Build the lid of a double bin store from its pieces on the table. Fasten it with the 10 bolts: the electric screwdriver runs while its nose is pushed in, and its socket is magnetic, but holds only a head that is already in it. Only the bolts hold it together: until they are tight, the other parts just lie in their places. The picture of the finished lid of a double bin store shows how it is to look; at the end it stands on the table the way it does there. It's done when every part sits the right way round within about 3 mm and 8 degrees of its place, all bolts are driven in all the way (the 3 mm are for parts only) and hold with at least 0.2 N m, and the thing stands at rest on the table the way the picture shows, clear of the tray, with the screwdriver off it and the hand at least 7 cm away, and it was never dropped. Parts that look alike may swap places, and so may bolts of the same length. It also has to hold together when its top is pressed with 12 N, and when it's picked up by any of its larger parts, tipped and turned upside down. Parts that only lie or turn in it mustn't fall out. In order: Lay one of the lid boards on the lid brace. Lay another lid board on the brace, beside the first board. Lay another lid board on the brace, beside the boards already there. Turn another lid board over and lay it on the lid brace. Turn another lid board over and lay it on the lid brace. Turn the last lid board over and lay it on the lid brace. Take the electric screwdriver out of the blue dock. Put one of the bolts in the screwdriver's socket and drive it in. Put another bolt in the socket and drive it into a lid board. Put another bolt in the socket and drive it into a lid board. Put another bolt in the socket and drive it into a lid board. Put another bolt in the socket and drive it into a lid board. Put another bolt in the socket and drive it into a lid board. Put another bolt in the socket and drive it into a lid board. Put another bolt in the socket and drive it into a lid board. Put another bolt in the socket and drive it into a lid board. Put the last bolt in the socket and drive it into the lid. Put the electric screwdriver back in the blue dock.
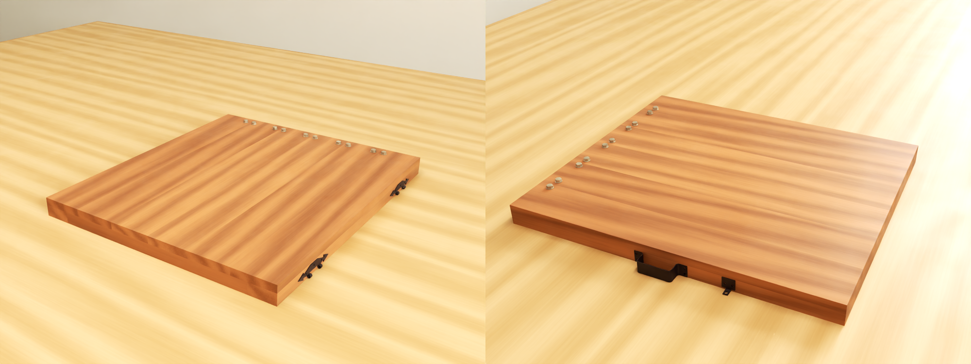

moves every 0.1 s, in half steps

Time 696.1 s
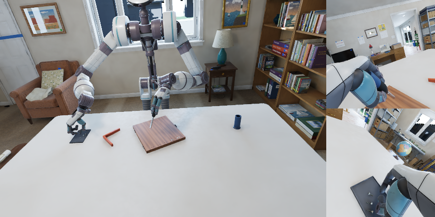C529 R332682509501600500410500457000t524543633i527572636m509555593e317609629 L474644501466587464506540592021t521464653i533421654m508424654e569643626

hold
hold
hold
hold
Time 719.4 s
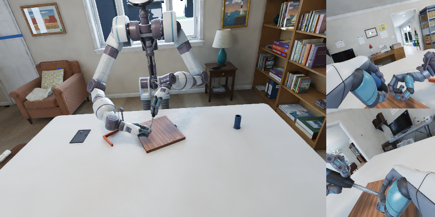C529 R463673490579544542546502411000t525550633i528565636m509554584e354627586 L474644501466587464506540592021t522464653i535421654m509424654e569643626

R500498502e494496499
R502496502
R502494502
R502494502
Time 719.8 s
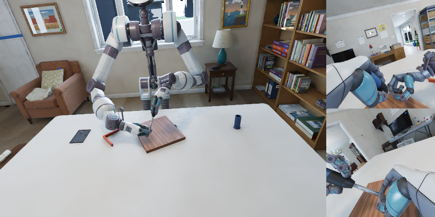C529 R464672490579544542546502411000t525550633i528565636m509554584e353627586 L474644501466587464506540591021t522464653i535421654m509424654e569643626

R500496502 Lt506468488
R500496502
R503492503
R505486505
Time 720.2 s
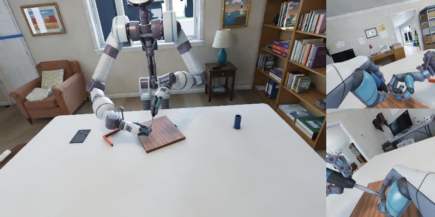C529 R464671490579544542546502411000t523550633i528565636m509554584e353626586 L474643501466587464506540591021t523464653i535421654m509424654e570643626

R505488505
hold
R502500500
R499508496
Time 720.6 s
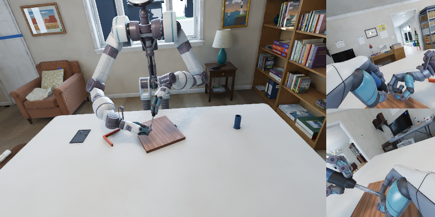C529 R464671490579544542546502411000t524550633i528565636m509554584e352626586 L475643501466587464506540592021t523464653i535421654m509424654e570642626

R497510497t502503498
R497508497
hold
R498502498
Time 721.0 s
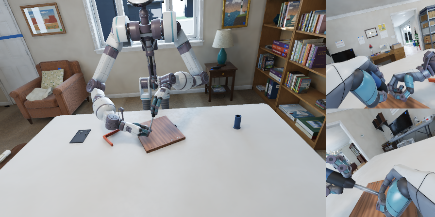C529 R464672490579543543546502411000t525550633i528565636m509554584e353627586 L474644501466587464506540592021t523464653i535421654m509424654e569643626

R498502500
hold
hold
Lt505468488
R500502500t500501499i500499499
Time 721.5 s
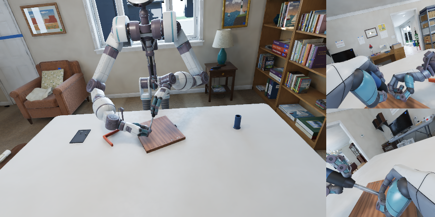C529 R464672490579544542546502411000t525550633i528565636m509554584e353627586 L474644501466587464506540592021t523464653i535421654m509424654e569643626

Rt500499500i500501500
hold
Rt500499500i500501500
Rt500499500i500501500
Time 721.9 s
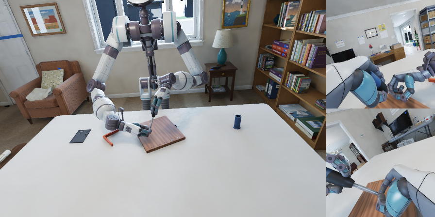C529 R463672490579544542546502411000t525549633i528566636m509554584e353627586 L474644501466587464506540592021t523464653i535421654m509424654e569643626

Rt500498500i500502500
Rt500497500i499504500
Rt500497500
Ri500502500
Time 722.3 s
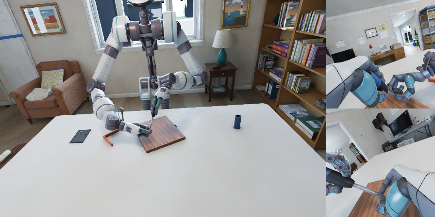C529 R464672490579544542546502411000t525546633i527570636m509554584e353627586 L474644501466587464506540592021t523464653i535421654m509424654e569643626

Ri500502500m500500504
R500500500t499500500i500501500m500500506
R500502498m499500506
R495506495m499500504
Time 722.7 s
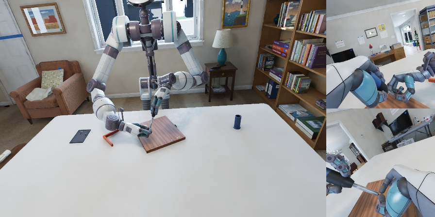C529 R463673490579544542546502411000t524545633i527571636m509554591e354627586 L474644501466587464506540592021t523464653i535421654m509424654e569643626

R491510494
R486508491m500500502
R479500486
R481496488
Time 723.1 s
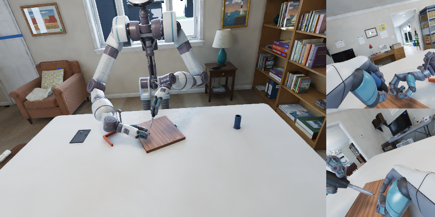C529 R460674487580543542546502411000t524545633i527571636m508554593e354627585 L474644501466587464506540592021t523464653i535421654m509424654e569643626

hold
hold
R500500500
Lt504468488
hold
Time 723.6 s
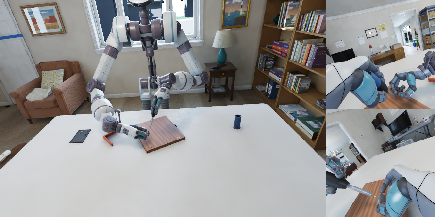C529 R459674487579544542546502411000t524545633i527571636m508554593e354627585 L474644501466587464506540592021t523464653i535421654m509424654e569643626

hold
Lt505468488
hold
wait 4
Lt506468488
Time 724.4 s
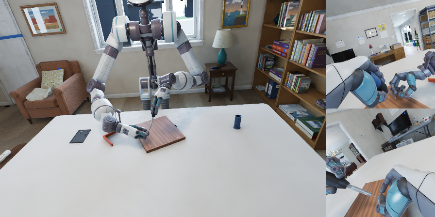C529 R459674487579544542546502411000t524545633i527571636m508554593e354627585 L474644501466587464506540592021t522463653i535421654m509424654e569643626

hold
hold
hold
hold
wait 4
